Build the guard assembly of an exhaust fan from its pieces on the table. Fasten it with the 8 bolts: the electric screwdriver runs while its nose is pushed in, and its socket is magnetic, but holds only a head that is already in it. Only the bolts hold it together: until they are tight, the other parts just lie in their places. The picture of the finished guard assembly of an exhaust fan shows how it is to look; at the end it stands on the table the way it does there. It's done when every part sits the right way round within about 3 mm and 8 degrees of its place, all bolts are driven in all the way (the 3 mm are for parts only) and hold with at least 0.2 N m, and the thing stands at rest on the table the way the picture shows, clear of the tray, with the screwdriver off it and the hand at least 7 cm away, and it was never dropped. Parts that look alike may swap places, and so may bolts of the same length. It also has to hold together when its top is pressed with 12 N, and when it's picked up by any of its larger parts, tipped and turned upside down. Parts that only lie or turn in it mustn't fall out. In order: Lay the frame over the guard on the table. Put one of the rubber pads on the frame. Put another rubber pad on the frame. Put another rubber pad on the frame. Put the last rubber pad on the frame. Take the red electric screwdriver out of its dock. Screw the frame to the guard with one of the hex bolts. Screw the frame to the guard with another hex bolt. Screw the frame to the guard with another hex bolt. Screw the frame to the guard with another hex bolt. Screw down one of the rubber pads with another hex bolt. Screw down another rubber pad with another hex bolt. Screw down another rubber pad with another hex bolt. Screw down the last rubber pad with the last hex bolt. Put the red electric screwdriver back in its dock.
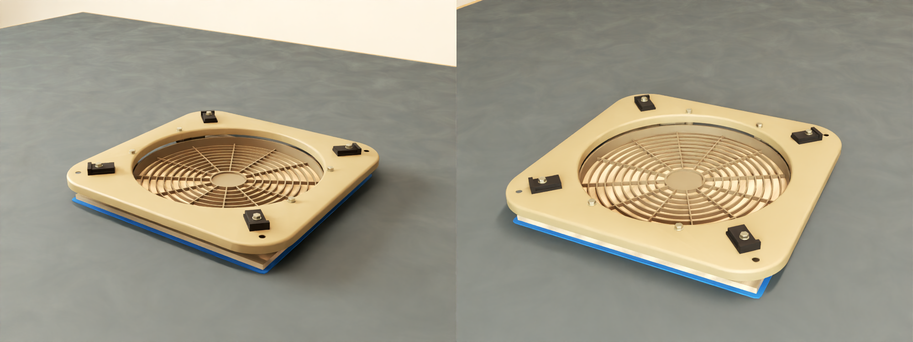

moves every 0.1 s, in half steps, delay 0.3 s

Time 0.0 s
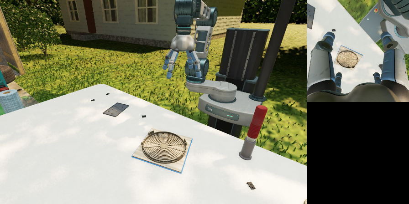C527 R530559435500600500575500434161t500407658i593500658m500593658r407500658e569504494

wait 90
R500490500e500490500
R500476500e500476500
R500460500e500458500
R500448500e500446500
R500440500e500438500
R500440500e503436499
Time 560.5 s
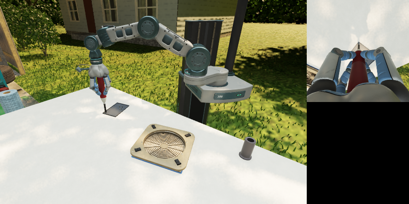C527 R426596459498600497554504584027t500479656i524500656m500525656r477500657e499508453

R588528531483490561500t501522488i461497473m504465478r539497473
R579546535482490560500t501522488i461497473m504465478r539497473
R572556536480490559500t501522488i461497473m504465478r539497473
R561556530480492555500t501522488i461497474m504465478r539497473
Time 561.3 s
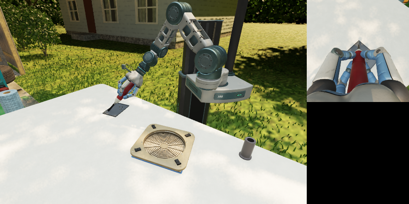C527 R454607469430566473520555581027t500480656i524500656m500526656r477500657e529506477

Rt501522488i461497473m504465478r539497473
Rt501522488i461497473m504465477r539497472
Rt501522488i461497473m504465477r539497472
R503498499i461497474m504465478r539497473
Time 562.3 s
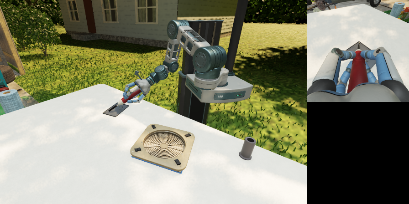C527 R458612471420550467508563578027t500480656i524500656m500526656r477500657e531518488

Rt501522488i461497473m504465477r539497472
Rt501522488i461497473m504465477r539497472
Ri461497474m504465478r539497473
Ri461497474m504465478r539497473
Rt501522488i461497473m504465477r539497472
Rt501522488i461497473m504465477r539497472
Rt501522488i461497473m504465477r539497472
R498500495i461497474m504465478r539497473
R493502487i461497474m504465478r539497473
R490504485t501521488i461497473m504465477r539497472
R491504491t501521488i461497473m504465477r539497472
R493502496t501521488i461497473m504465477r539497472
R494500499502500501500t501521489i462497474m504465478r539497473
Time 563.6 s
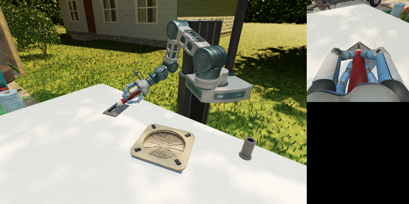C527 R456613469420550467508563578027t500480656i524500656m500526656r477500657e530519487

R496500500t501521488i462497474m504465477r539497472
R496498500t501521489i462497474m504464478r539497473
R494498499t501521489i462497474m504464478r539497473
R494498499t501521488i461497473m504464477r539497472
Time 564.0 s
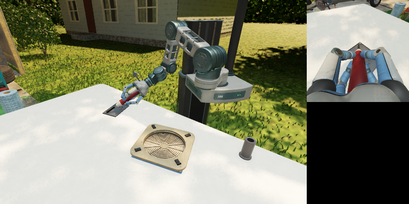C527 R455614469420550468507562578027t500480656i524500656m500526656r477500657e529519486

Rt501521488i461497473m504464477r539497472
R500498500t501521488i462497473m504464477r539497472
Rt501521488i462497474m504464477r539497472
Rt501521489i462497474m504464478r539497473
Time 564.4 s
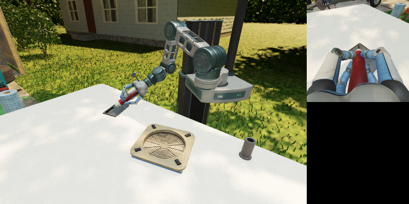C527 R454614468420550468507562578027t500480656i524500656m500526656r477500657e528519486

Rt501521488i462497474m504464477r539497472
Rt501521489i462497474m504464477r539497472
Rt501521489i462497474m504464477r539497472
Rt501521488i462497474m504464477r539497472
Rt501521488i462497474m504464477r539497472
Rt501521489i462497474m504464477r539497472
Rt501521489i462497474m504464477r539497472
Rt501521489i462497474m504464477r539497472
Rt501521489i462497474m504464477r539497472
Rt501521489i462497474m504464477r539497472
Rt501521489i462497474m504464477r539497472
R500500504t501521489i462497474m504464477r539497472
R499500506t501521489i462497474m504464477r539497472
R497500505t501521489i462497474m504464477r539497472
R499500502t501521489i462497474m504464477r539497472
R500500500t501521489i462497475m504464477r539497472
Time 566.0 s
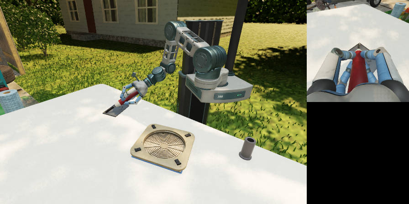C527 R454614469420550468507562578027t500480656i524500656m500526656r477500657e528520486

R500500500513492505500t501521489i462497475m504464477r539497472
R500500500548472516500t501521489i462497475m504464477r539497472
R501502498579456526500t501521489i462497475m504464477r539497472
R501500498591448530500t501521489i463497475m504464477r539497472
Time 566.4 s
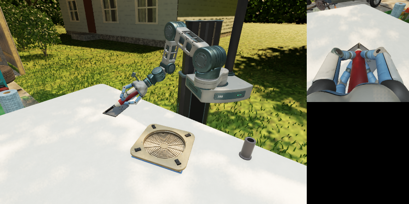C527 R453614469420550468505560580027t500480656i524500656m500526656r477500657e528520486

R501502498592446531500t501521489i463497475m504464477r540497472
R500502500591446533500t501521489i463497475m504464477r540497472
R500502500591448533500t501521489i463497475m504464477r540497472
R499500502594448532500t501521488i463497475m504464477r540497471
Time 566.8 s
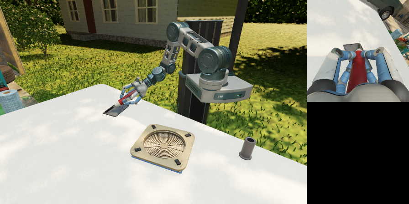C527 R453615469420551470466502594027t500480656i523500656m500525656r477500657e531521481

R499500502594448532500t501521488i463497475m504464477r540497471
R500500500594448532500t501521488i463497475m504464477r540497471
R499500502592448531500t501521489i463497476m504464478r540497472
R499500502592448531500t501521489i463497476m504465478r540497472
